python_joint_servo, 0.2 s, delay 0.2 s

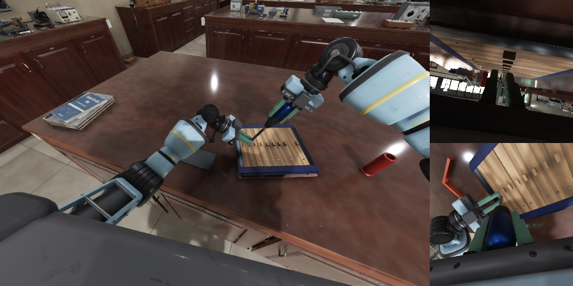R joints 112 25 -69 66 -83 89 -130, 627 -118 203, -4 42 -91, -17 -90 -41, 35. L joints 75 3 -31 64 72 -73 120, 621 -44 68, 8 -82 -57, 100 9 0, 14. Torso joints 383. Base. Head 12 50. Camera 199 15 522, 63 13 -76, 20 -98 0
right.servo_j([1.948, 0.439, -1.203, 1.154, -1.443, 1.561, -2.269])
right.gripper.move(0.035)
left.servo_j([1.310, 0.054, -0.548, 1.109, 1.250, -1.270, 2.103])
left.gripper.move(0.014)
torso.move(0.383)
base.move(0.000, 0.000, 0.000)
head.move(0.202, 0.866)

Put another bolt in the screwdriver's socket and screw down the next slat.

right.servo_j([1.967, 0.445, -1.210, 1.179, -1.450, 1.579, -2.244])
right.gripper.move(0.025)
left.servo_j([1.306, 0.102, -0.553, 1.169, 1.251, -1.309, 2.066])
